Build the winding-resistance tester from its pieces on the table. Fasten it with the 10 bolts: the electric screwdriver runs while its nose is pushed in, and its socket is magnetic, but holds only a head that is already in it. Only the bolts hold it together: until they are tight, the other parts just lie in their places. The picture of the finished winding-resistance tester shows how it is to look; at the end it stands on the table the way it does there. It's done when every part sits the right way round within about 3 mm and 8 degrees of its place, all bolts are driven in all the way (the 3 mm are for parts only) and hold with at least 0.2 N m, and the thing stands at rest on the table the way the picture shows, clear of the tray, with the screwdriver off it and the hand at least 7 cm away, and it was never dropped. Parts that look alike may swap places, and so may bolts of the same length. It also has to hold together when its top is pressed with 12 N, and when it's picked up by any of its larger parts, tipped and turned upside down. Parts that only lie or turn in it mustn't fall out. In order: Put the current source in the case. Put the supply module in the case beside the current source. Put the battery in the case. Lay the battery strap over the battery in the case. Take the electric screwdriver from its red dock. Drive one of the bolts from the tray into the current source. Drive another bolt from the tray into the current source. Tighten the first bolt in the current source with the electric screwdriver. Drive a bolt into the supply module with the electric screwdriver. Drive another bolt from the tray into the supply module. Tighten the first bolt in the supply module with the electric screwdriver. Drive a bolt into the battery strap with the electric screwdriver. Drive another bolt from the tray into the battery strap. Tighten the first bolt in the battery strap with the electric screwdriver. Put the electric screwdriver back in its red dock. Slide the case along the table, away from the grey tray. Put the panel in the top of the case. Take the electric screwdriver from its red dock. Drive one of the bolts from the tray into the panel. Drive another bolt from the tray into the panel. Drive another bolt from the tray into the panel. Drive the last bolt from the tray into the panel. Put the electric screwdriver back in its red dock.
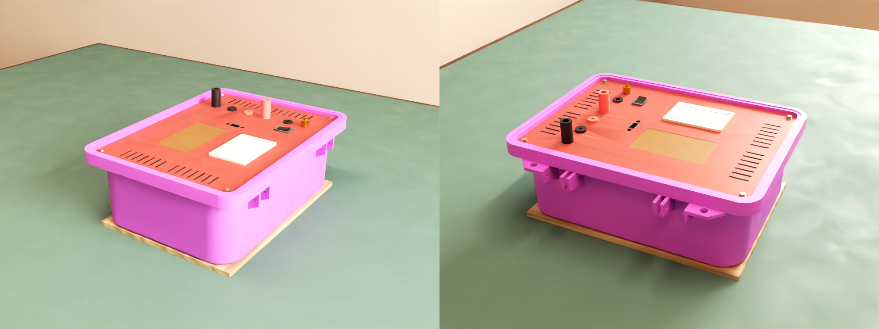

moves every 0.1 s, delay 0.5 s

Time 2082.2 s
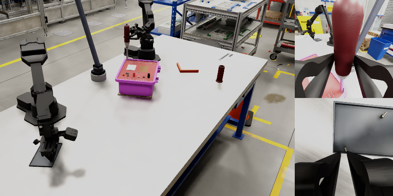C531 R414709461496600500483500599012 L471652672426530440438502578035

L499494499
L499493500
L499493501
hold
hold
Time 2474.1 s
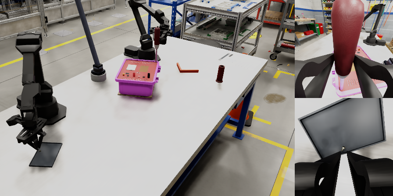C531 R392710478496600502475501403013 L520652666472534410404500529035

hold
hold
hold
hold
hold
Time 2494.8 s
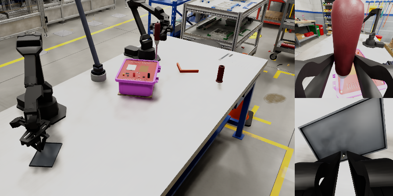C531 R396711477495600503474501403013 L520645666473532409404501529035

R504496495
R502499497
R501503500
R500504501
hold
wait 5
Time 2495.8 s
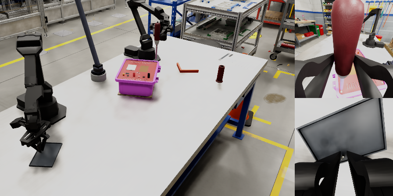C531 R396712477496600501474500403013 L520645666473532409404501529035

hold
R500499499499500500488
hold
hold
hold
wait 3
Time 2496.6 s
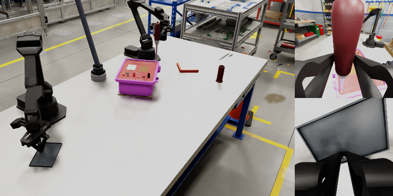C531 R396713477496600501475500403007 L520645666473532409404501529035

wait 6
R502495497498500499500
R504490494497500499500
R507488493496500499500
R510487493
R514489492
R516493494497499499500
R517496494498499499500
R516497494
R513498494
R510498495498500499500
hold
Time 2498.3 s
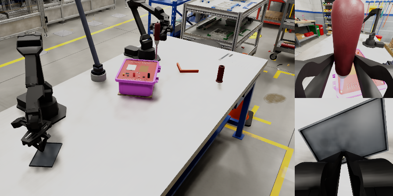C531 R397712477496600501474500403006 L520645666473532409404501529035

hold
hold
hold
hold
hold
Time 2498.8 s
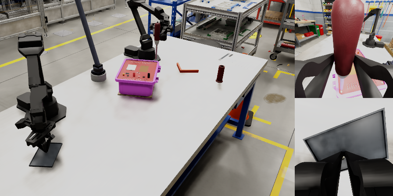C531 R401712477496600501475500403006 L520645666473532409404501529035

hold
hold
R504497496498500499515
R504497496498500499506
hold
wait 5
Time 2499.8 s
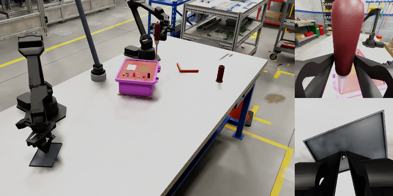C531 R402712476496600500475499403012 L520645666473532409404501529035

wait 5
R503495496
R504491494497501499500
R504487493496502499500
R502485492496507498500
R500483493496512498503
R496485498497519499500
R493488502498525499495
R493490502498527499500
R493492503498526499500
R495493502498521499500
R496493501498515499500
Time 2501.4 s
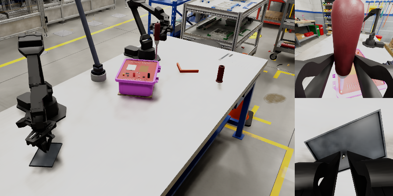C531 R402711476496600500470498405015 L520645666473532409404500529035

R497494499498509499500
hold
hold
hold
hold
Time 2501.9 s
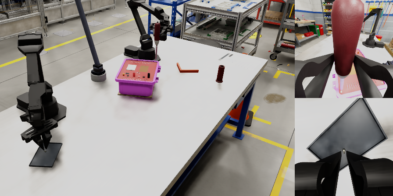C531 R400709478496600501440498420010 L520645666473532409404500529035

hold
hold
hold
R500494498
hold
hold
hold
hold
hold
L499489499
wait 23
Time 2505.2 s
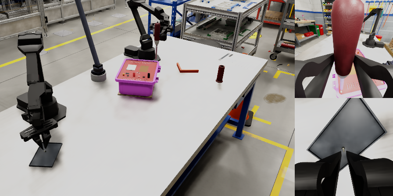C531 R399709479496600501435498424010 L520645666473532409404500529035

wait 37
R501498498
R501503498
R501506498
R501509499 L499488499
R501509499
R501507500
R501504500
hold
hold
hold
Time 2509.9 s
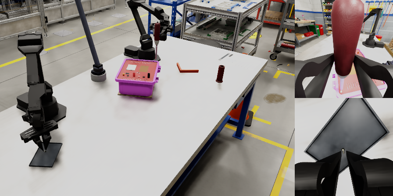C531 R399712478496600500435497424010 L520645666473532409404500529035

hold
hold
hold
hold
R501500500500500500490
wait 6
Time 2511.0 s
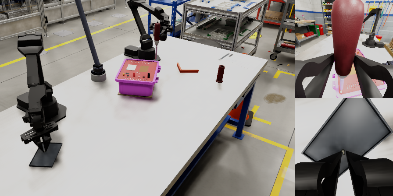C531 R400713479497600500434498425006 L520645666473532409404500529035

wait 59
R500495496498501500500 L499485497
R502489494497500499500 L498480495496501499500
R508484496498498497500 L496471489495503499500
R515479501499494495500 L493461482493505499500
R528477508502489491500 L489457471492508499500
R539478517504484487500 L484456460491511498500
R549480528507480484500 L479459450490512499500
R554482537509477481500 L476464444491513500500
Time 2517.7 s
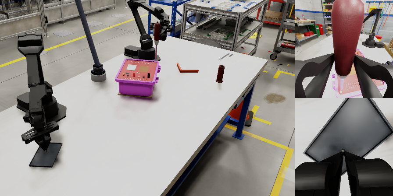C531 R400713479496600500434498425002 L520645665472532409404500529035

R557486542510476479500 L474470439491512501500
R557490544511475478500 L473475437492512502500
R555491546511476478500 L473478436492510503500
R554491548510476478500 L474481437493509503500
R553491551510476478500 L475482437492508503500
